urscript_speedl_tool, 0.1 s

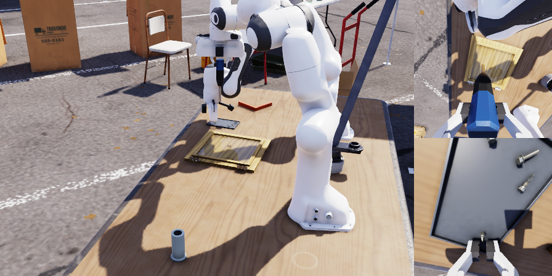R 24 879 2079, -1 100 0, 7 0 -100, 9. L 55 530 1863, 0 100 1, 99 0 -10, 32. Camera 901, 0 43 91, 100 0 0

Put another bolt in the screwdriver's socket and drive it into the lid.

speedl(in_tool([-0.007, -0.002, 0.014, 0.00, 0.00, 0.00]), a=5) # right
rq_move(225) # right
speedl(in_tool([0.000, 0.000, 0.000, 0.00, 0.00, 0.00]), a=5) # left
rq_move(255) # left
